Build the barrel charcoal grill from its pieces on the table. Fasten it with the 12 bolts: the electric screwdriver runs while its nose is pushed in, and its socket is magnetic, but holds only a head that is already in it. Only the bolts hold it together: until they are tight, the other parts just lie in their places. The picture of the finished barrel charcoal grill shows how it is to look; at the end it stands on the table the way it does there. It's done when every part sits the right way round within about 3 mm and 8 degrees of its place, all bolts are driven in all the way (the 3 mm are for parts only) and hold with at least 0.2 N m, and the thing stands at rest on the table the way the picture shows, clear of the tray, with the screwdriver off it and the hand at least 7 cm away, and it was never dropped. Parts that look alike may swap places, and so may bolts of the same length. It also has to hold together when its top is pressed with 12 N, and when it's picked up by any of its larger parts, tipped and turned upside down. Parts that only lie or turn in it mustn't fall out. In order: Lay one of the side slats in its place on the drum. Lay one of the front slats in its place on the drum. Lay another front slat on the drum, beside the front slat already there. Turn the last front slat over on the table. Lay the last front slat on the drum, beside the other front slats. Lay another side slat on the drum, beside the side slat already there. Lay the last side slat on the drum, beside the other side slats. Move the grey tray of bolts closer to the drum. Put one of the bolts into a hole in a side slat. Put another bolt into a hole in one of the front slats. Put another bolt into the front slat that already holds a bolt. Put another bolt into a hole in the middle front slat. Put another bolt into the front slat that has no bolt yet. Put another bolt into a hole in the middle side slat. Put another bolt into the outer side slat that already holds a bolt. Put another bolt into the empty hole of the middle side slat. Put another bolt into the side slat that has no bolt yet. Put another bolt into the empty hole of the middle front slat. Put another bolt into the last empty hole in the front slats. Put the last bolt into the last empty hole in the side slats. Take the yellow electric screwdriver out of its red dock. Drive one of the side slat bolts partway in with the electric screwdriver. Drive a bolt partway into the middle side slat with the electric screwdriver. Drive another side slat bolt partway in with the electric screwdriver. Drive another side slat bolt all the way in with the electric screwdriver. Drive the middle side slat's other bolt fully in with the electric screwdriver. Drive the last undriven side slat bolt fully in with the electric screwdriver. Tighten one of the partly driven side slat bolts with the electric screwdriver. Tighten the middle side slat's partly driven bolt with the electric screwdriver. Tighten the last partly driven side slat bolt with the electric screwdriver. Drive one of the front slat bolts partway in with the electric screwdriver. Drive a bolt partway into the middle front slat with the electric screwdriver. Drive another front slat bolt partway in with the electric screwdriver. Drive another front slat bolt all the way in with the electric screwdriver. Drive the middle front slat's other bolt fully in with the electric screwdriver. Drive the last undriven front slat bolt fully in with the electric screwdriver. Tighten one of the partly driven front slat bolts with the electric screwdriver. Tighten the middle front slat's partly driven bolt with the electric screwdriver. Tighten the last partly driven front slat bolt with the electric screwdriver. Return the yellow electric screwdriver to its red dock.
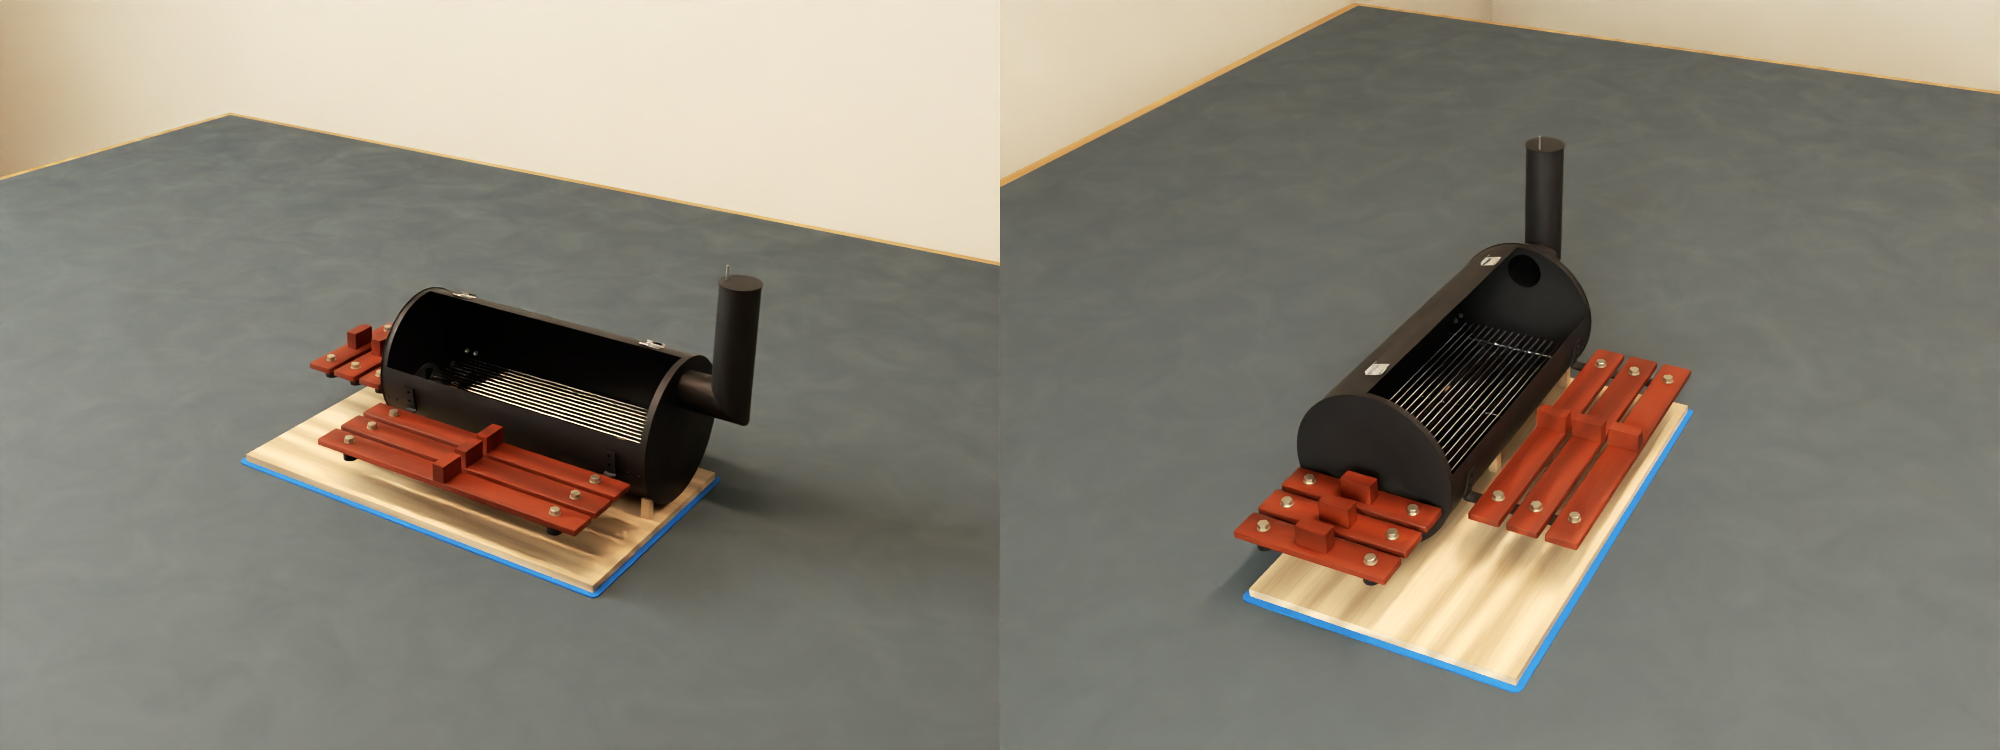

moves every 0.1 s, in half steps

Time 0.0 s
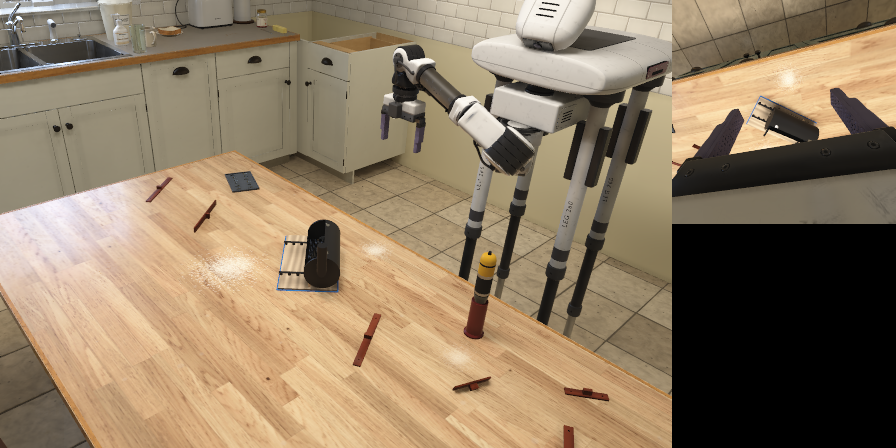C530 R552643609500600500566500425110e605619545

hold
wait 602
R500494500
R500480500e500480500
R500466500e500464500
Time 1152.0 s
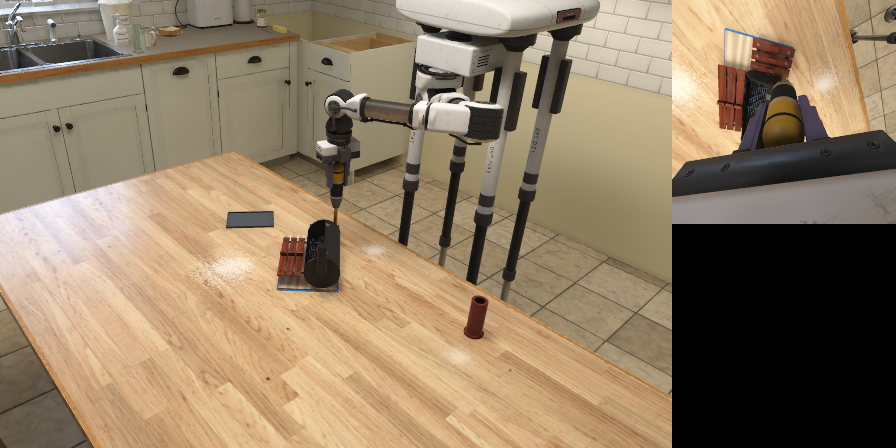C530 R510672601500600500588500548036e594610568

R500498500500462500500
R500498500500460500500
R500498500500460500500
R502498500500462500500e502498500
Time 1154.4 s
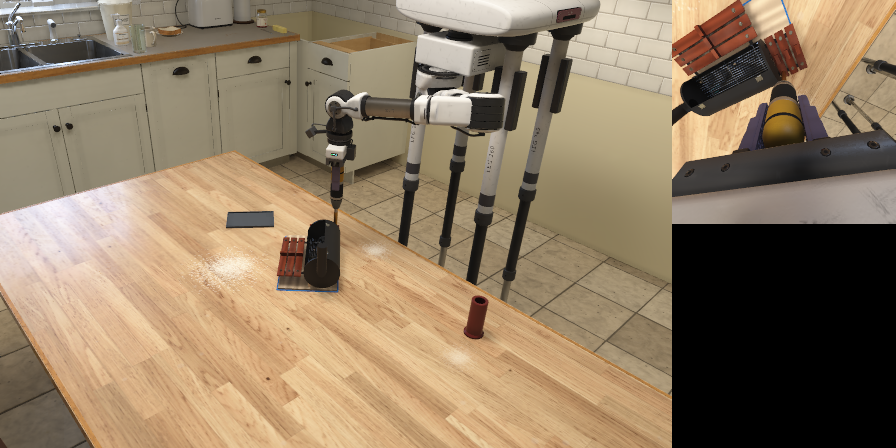C530 R510672601500600500522500598036e594604569

hold
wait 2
R500502500
hold
R500504500
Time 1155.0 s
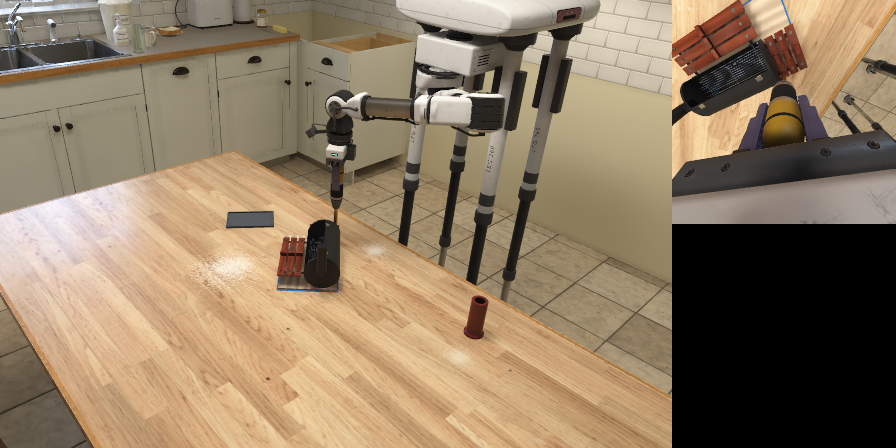C530 R510672601500600500522500598036e594605569

R498506500
R498508500
R500508500
R500506498
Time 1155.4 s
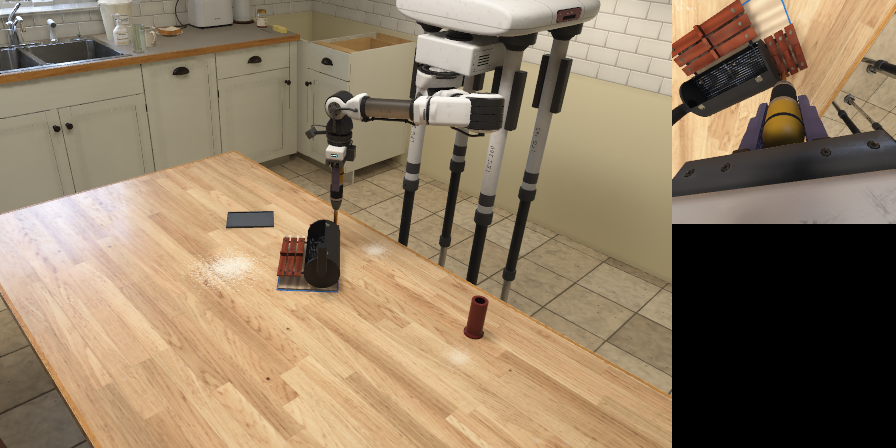C530 R510673601500600500522500598036e594605569

R498506498
R500506498
hold
R502504500
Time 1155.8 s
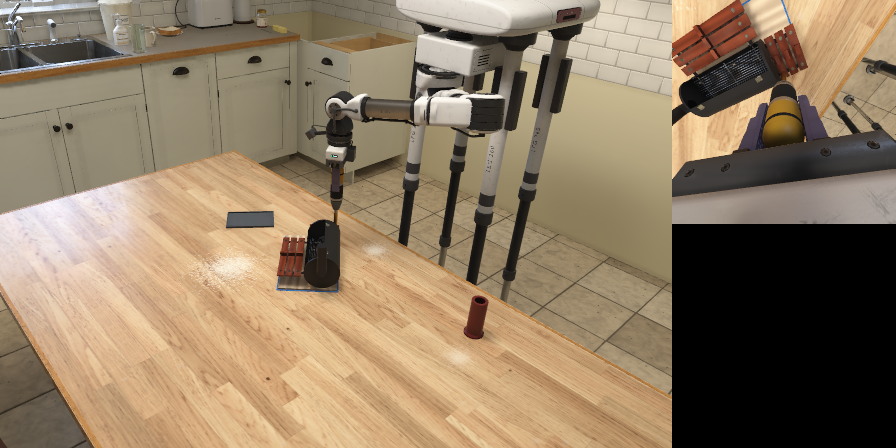C530 R510673601500600500522500598036e594605569

R502504502
hold
R500504502
R498504502
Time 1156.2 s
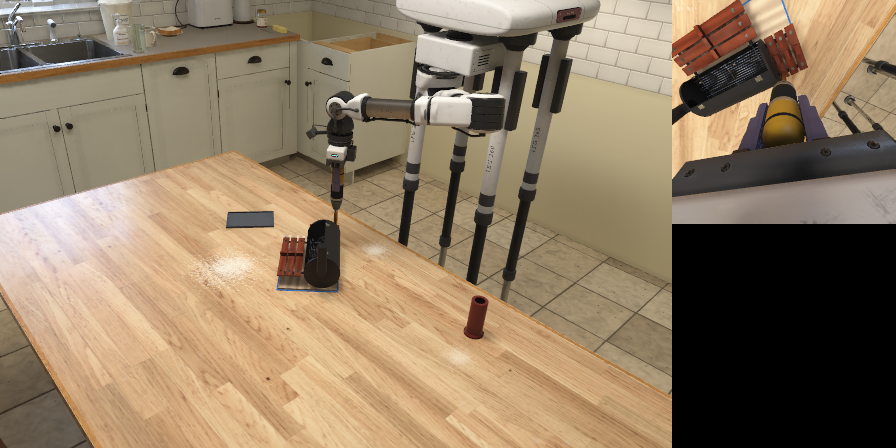C530 R510673601500600500522500598036e595605569

hold
R496504501
hold
R498504500
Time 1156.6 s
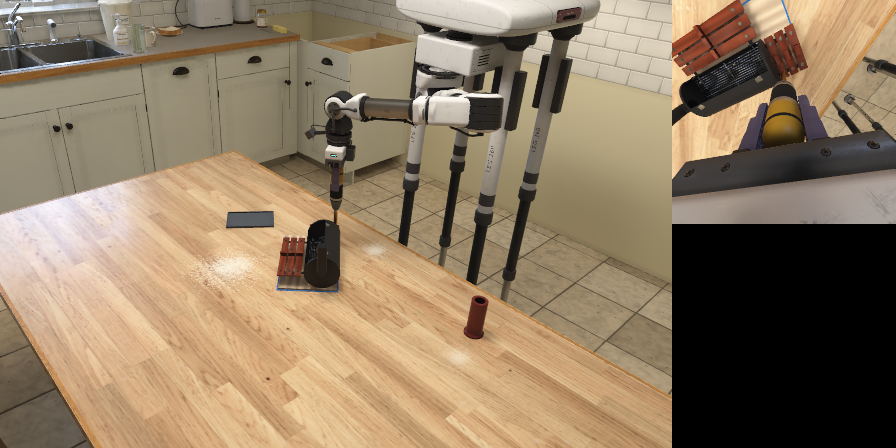C530 R510673601501600500522500598036e593605569

R500504500
hold
R500504500
hold
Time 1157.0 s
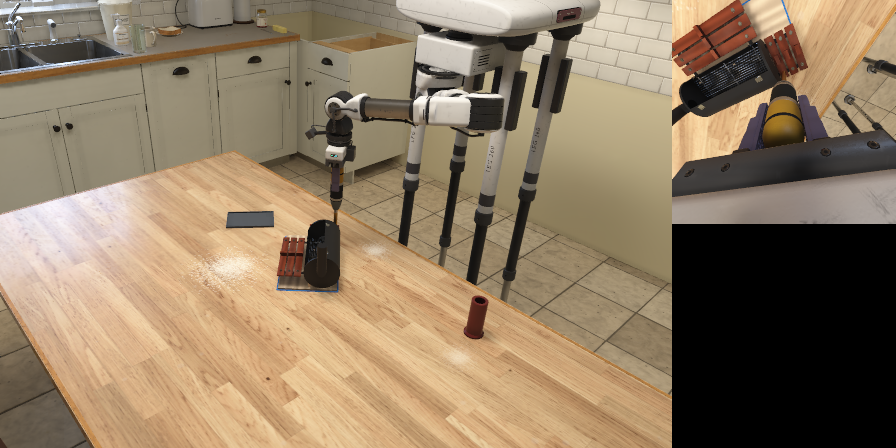C530 R510673601500600500522500598036e594605569

R500504500
hold
hold
hold
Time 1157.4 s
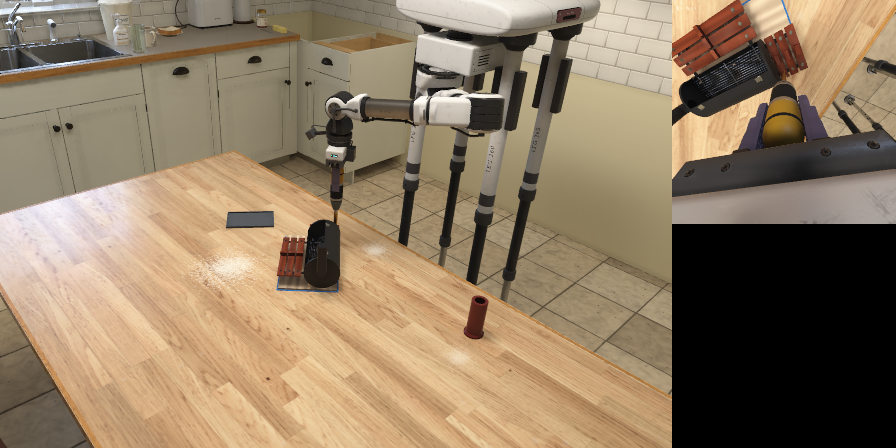C530 R510673601500600500522500598036e594605569

hold
hold
hold
R500498500
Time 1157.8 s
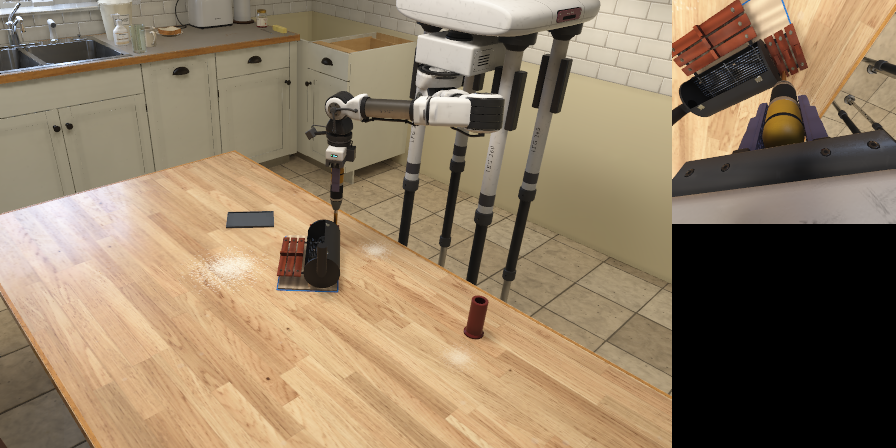C530 R510673601500600500522500598036e594605569

R500496500
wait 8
R500500500
R500502500
R500506500
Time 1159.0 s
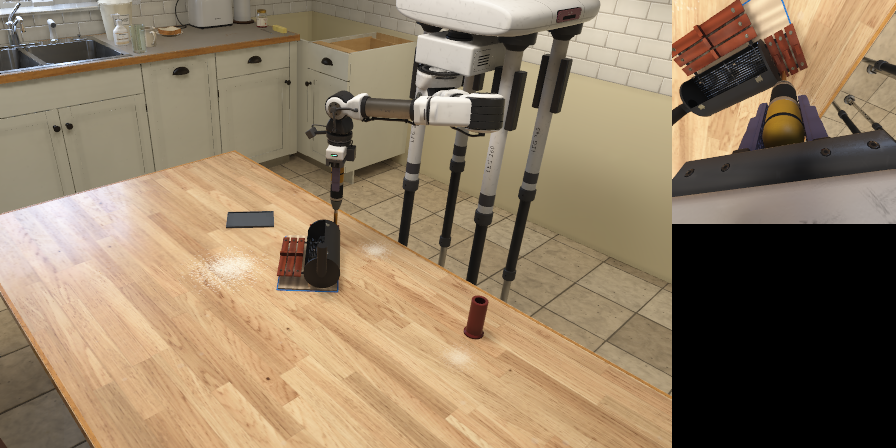C530 R510673601500600500522500598036e594605569

hold
R500506500
R500506500
hold
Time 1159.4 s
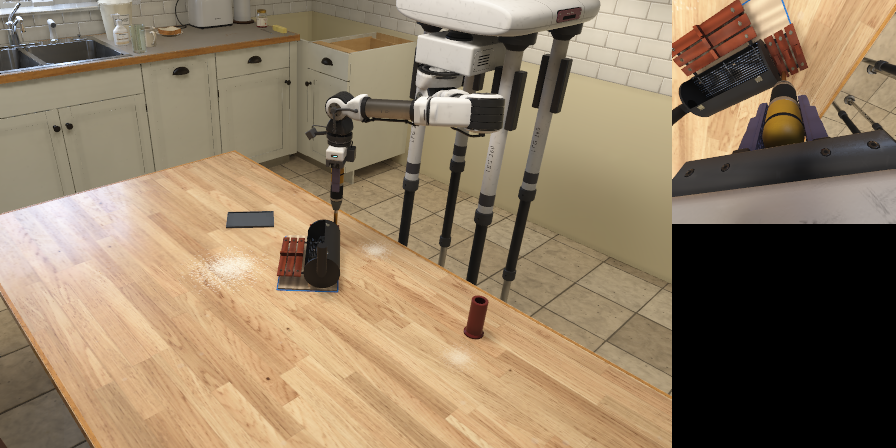C530 R510673601500600500522500598036e594605569

R500506500
hold
R500506500
hold
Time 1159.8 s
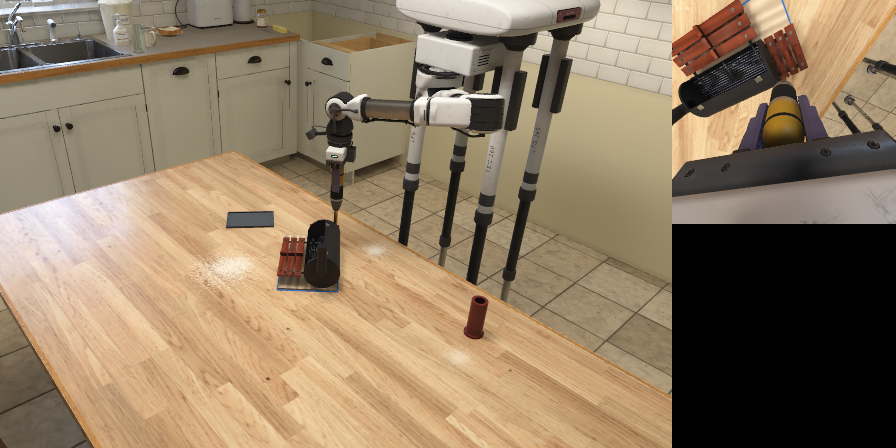C530 R510673601500600500522500598036e594605569

R500506500
hold
R500506500
hold
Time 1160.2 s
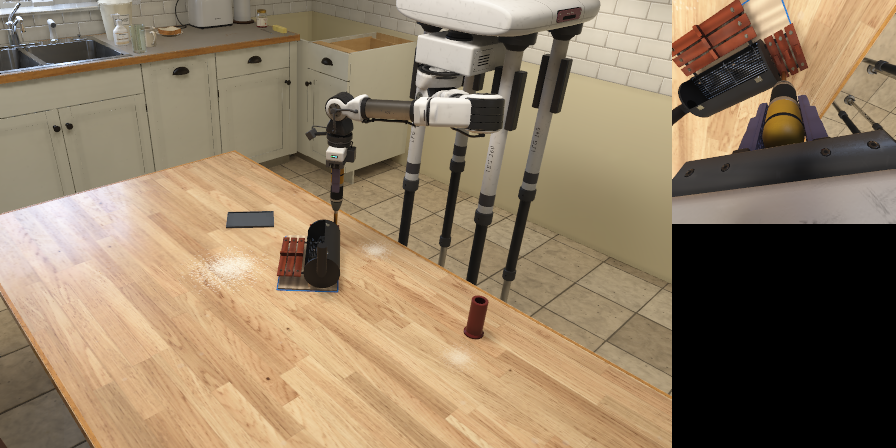C530 R510673601500600500522500598036e594605569

hold
hold
hold
hold
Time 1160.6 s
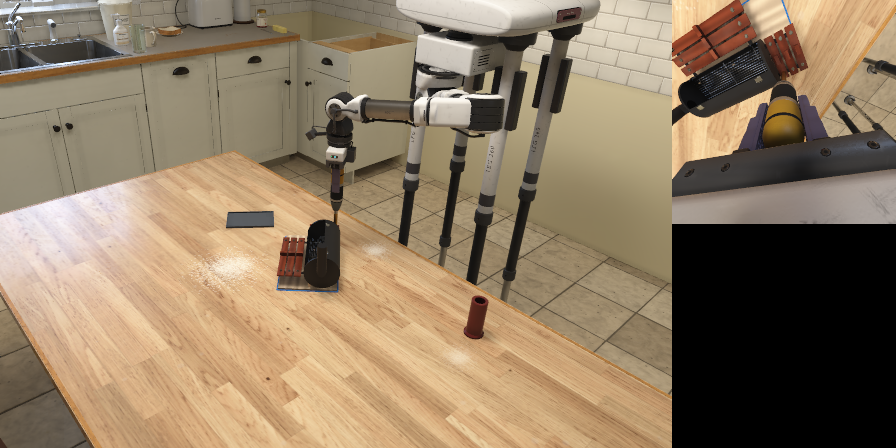C530 R510674601500600500522500598036e594605569

hold
R500506500
hold
hold
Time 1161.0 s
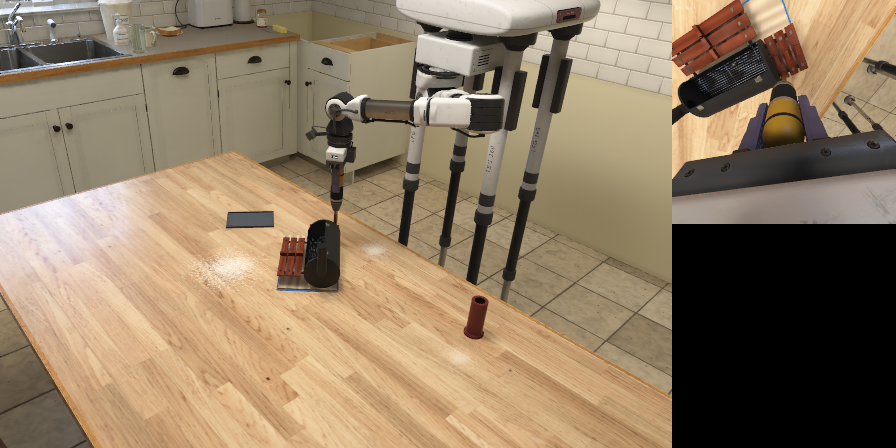C530 R510674601500600500522500598036e594605569

hold
hold
hold
hold
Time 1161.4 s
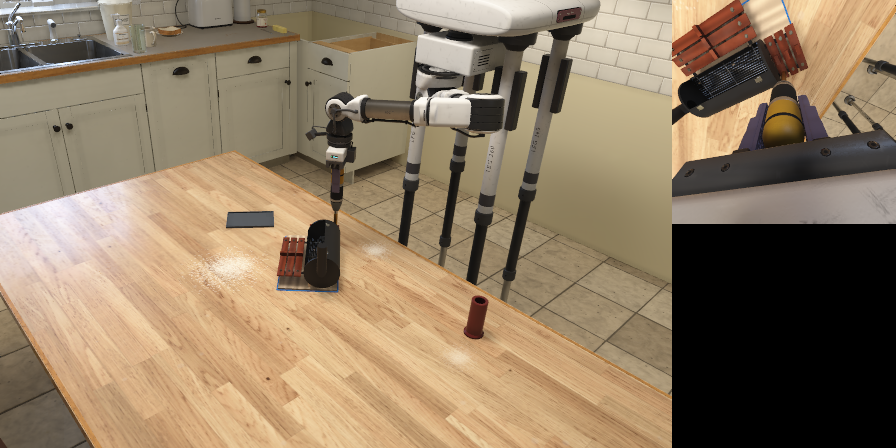C530 R510674601500600500522500598036e594605569

hold
hold
hold
hold
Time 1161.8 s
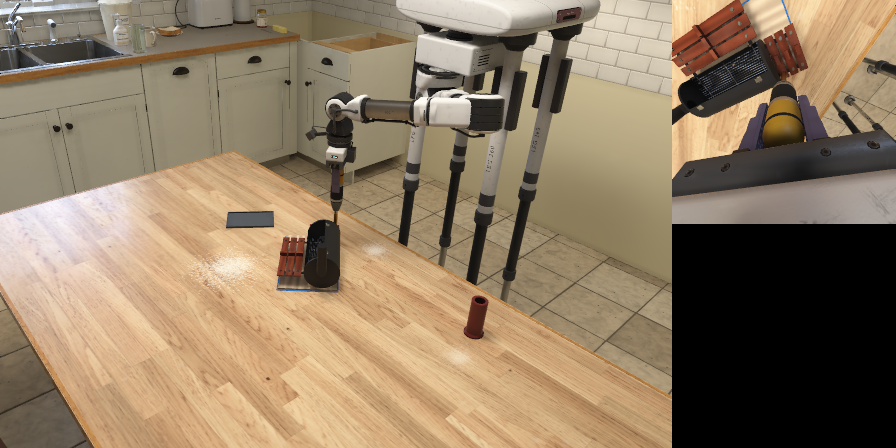C530 R510674601500600500522500598036e594605569

hold
hold
hold
hold
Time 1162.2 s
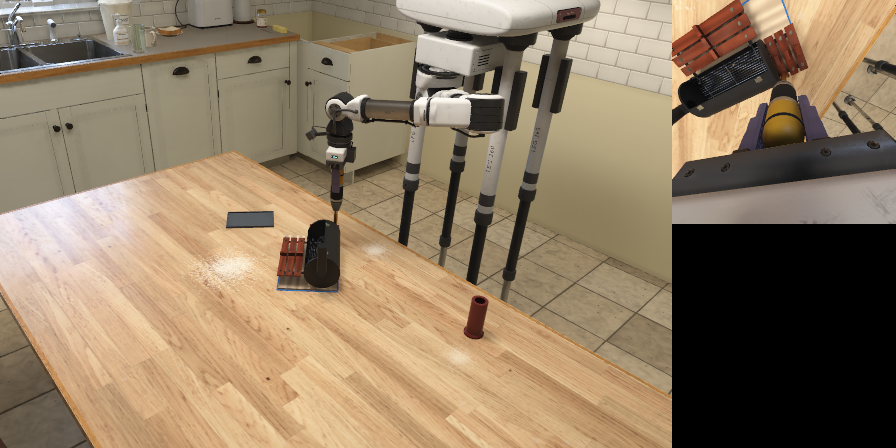C530 R510674601500600500522500598036e594605569

hold
hold
hold
hold
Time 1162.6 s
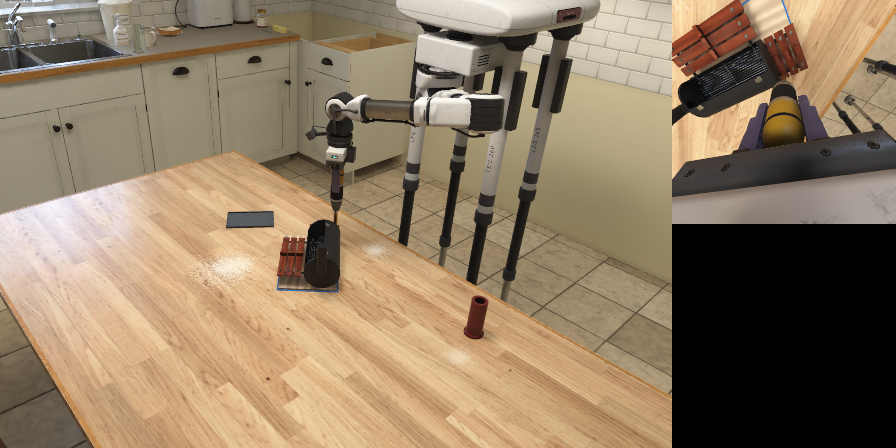C530 R510674601500600500522500598036e594605569

hold
hold
hold
hold
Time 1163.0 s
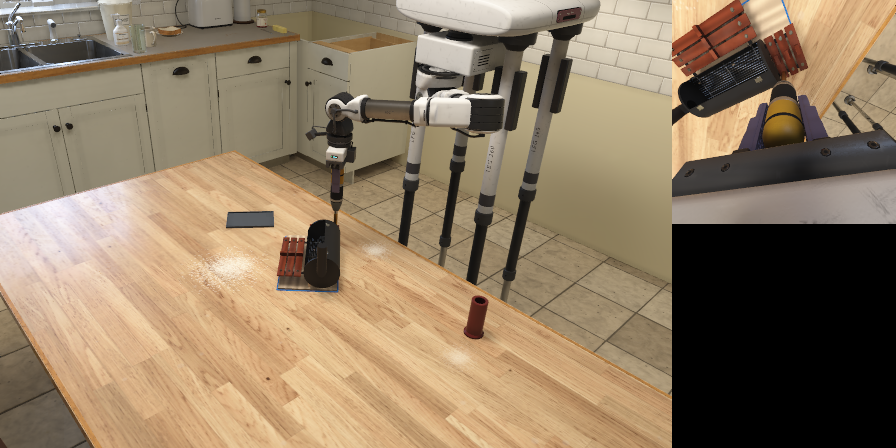C530 R510674601500600500522500598036e594605569

hold
hold
hold
hold
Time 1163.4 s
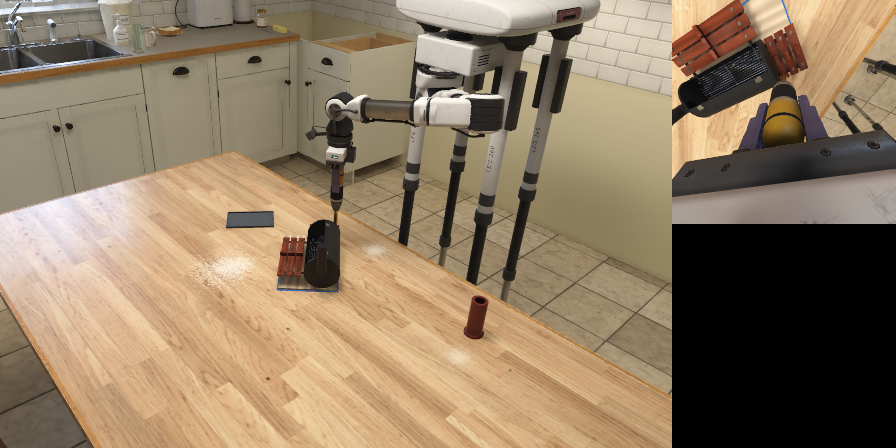C530 R510674601500600500522500598036e594605569

hold
hold
hold
hold
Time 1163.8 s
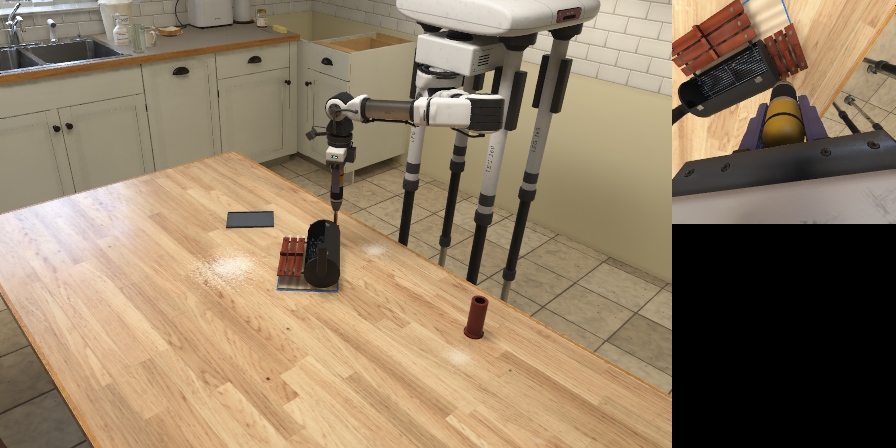C530 R510674601500600500522500598036e594605569

hold
hold
hold
hold
